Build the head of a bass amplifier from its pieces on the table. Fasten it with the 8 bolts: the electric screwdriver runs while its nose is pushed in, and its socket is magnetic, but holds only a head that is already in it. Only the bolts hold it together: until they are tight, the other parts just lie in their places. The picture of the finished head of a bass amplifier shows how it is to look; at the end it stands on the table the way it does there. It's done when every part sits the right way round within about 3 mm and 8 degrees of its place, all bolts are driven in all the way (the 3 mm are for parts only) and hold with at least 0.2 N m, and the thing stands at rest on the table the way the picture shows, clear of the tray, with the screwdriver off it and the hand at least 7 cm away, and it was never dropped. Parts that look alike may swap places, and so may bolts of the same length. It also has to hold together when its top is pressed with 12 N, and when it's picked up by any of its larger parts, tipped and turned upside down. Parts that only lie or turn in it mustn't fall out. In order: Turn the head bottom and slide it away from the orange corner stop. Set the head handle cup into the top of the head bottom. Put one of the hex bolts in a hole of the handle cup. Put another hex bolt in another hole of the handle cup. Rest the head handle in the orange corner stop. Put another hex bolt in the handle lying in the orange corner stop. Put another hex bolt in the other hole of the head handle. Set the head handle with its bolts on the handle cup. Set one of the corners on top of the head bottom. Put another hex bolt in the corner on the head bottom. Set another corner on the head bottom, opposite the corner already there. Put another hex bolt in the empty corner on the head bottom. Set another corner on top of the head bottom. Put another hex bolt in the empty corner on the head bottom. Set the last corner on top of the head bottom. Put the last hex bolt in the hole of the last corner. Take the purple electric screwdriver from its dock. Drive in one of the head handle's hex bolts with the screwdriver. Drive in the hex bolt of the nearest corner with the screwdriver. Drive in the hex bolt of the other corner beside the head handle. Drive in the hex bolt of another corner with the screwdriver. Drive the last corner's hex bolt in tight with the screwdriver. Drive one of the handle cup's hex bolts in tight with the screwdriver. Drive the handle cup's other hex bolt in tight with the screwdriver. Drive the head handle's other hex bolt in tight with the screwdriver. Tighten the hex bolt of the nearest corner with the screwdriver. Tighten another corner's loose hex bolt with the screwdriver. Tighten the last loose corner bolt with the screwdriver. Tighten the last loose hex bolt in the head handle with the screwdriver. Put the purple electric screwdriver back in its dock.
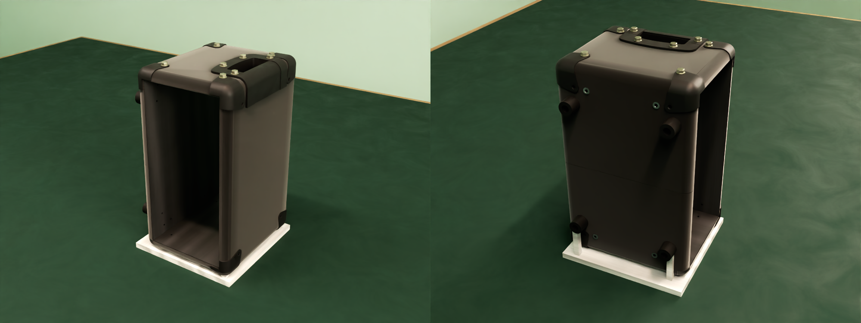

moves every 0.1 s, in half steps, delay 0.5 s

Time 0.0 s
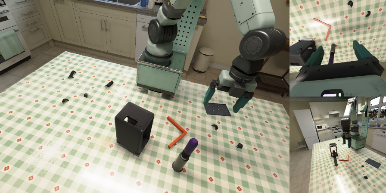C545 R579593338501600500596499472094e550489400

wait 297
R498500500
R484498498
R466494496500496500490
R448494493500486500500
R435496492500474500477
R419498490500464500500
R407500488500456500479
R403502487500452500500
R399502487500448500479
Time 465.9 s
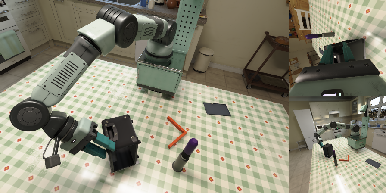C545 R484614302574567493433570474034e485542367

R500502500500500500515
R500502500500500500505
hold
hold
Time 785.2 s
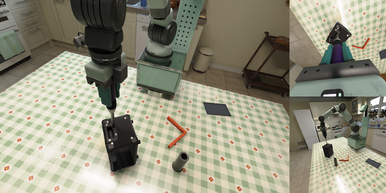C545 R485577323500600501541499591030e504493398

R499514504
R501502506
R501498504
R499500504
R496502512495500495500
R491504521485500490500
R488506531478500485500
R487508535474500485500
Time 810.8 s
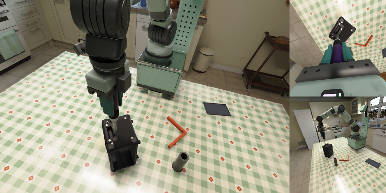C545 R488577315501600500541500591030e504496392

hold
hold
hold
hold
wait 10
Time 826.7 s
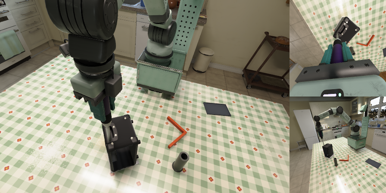C545 R484575310500600500541500591030e502501386

hold
R500502500
R500504500
R502508502
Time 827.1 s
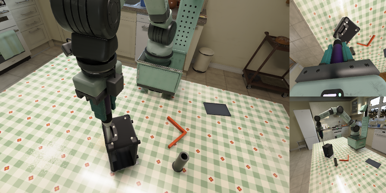C545 R484575310500600500541500591030e503500387

R502508502500500500500
R500506500
R500508500
hold
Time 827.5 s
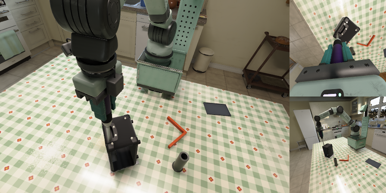C545 R484575309500600500541500591030e503500387

R502508500
hold
R500508500
hold
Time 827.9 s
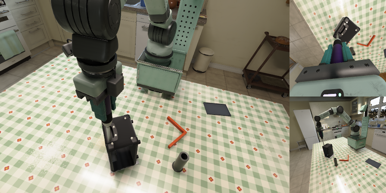C545 R484576310500600500541500591030e503500387

hold
hold
hold
hold
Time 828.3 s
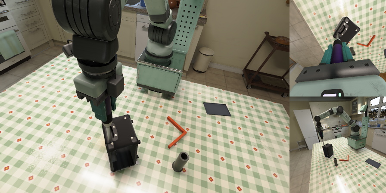C545 R484576310500600500541500591030e503500387

hold
hold
hold
hold
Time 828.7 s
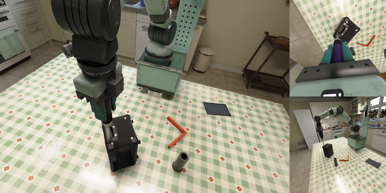C545 R484576310500600500541500591030e503500387

hold
hold
hold
hold
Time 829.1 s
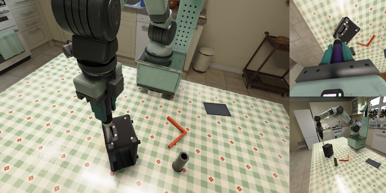C545 R484576310500600500541500591030e503500387

hold
hold
hold
hold
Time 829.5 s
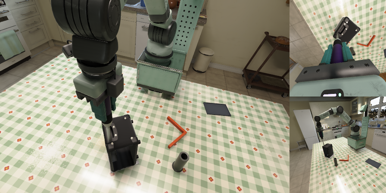C545 R484576310500600500541500591030e503500387

hold
hold
hold
R500508502
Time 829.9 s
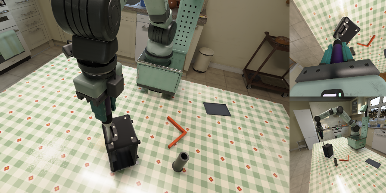C545 R484576310500600500541500591030e503500387

R500514502
R500518500
R500520500
R500522500
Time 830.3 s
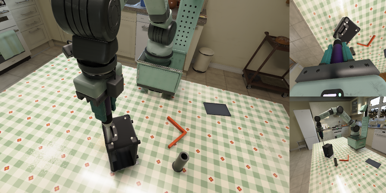C545 R484576310500600500541500591030e503500387

R500524502
R500526500
hold
hold
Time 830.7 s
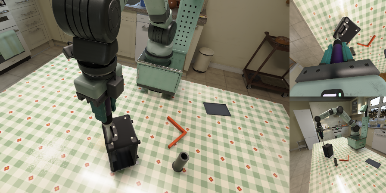C545 R484577310500600500541500591030e503500387

R500526502
hold
R500528502
hold
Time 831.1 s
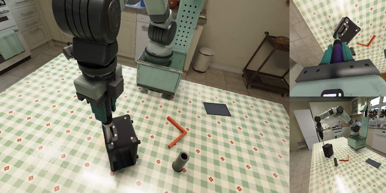C545 R484577309500600500541500591030e503500387

hold
hold
hold
hold
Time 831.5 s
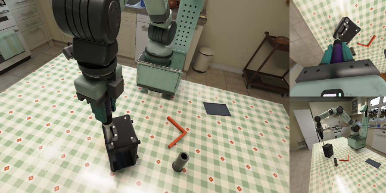C545 R484577310500600500541500591030e503500387

hold
hold
hold
hold
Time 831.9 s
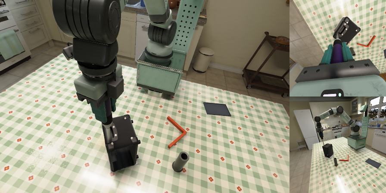C545 R484577310500600500541500591030e503500387

hold
hold
hold
hold
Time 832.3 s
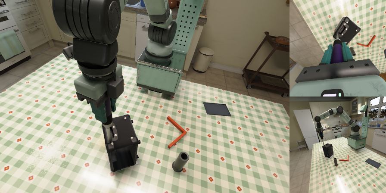C545 R484577310500600500541500591030e503500387

hold
hold
hold
hold
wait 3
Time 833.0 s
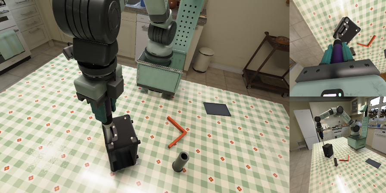C545 R484577310500600500541500591030e503500387

hold
hold
hold
hold
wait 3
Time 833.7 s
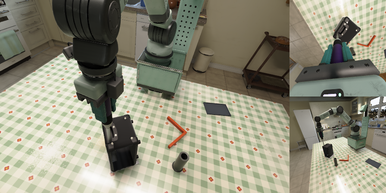C545 R484577310500600500541500591030e503500387

hold
hold
hold
hold
hold
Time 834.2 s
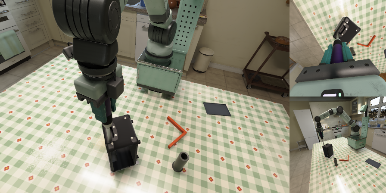C545 R484577310500600500541500591030e503500387

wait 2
R500518502
R500506502
R500498502
R500496502
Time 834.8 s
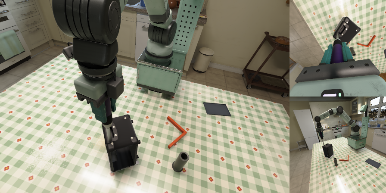C545 R484577310500600500541500591030e503500387

R492500501501500494500
R480502501502500486500
R470504500501500478500
R464506501502500472500
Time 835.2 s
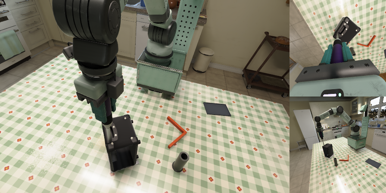C545 R484577310500600500541500591030e503500387

R460508501500500468500
R458512501500500466500
R460516501500500468500
R463518503500500470500
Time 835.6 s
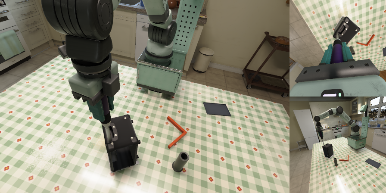C545 R482576310506600500541498591030e500501387

R471518502499500476500
R480516501500500482500
R490510501501500490500
R496504499
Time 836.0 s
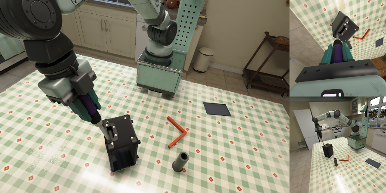C545 R474577310529596500539488591030e488511385

R502498500
R504492501
R502486500
R500478502
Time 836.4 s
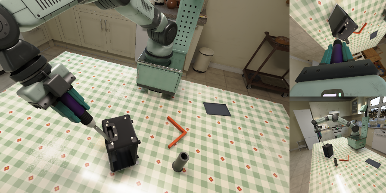C545 R467580310548588499536482591030e478522383

R504478501499500504500
R514482498501500510500
R529486494501500520500
R541484493500500528500
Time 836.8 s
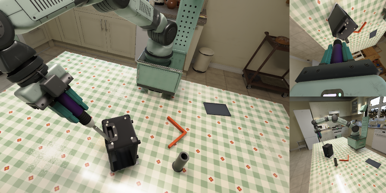C545 R467580310549587499537481591030e477523383

R551480492502500534500
R554482491501500536500
R554484489501500536500
R552488491502500534500
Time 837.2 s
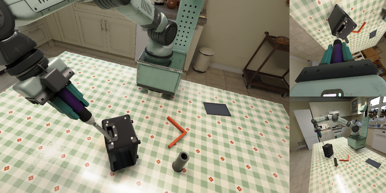C545 R468576310545589499537482591030e480520383

R543494491500500528500
R529496496500500518500
R514498498501500510500
hold
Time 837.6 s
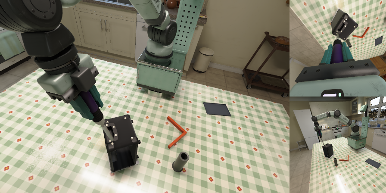C545 R478573308523597500540490591030e492508385

hold
R502498500500500500500
hold
hold
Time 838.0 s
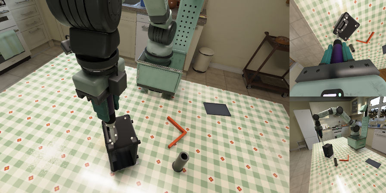C545 R487572307502600500542499591030e504501385

hold
hold
hold
hold
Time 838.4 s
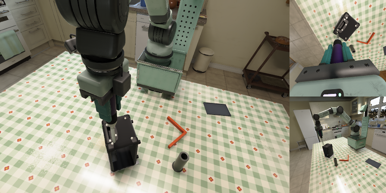C545 R488572306500600501542499591030e505501385

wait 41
R496502499
R490514501
R488522502
R492514503
hold
hold
hold
hold
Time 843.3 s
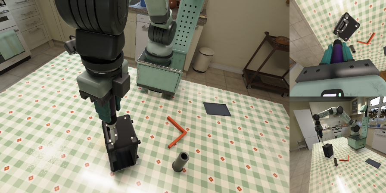C545 R487573306500600501542499591030e504501385

R500500500
R500504500
R500508502
R500508502
R500512502
R500510500
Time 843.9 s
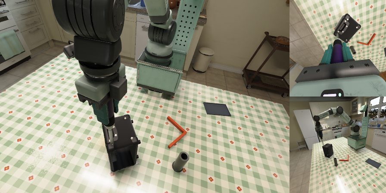C545 R486575307500600501542499591030e504502385

hold
R500508500
R500508500
R500508500
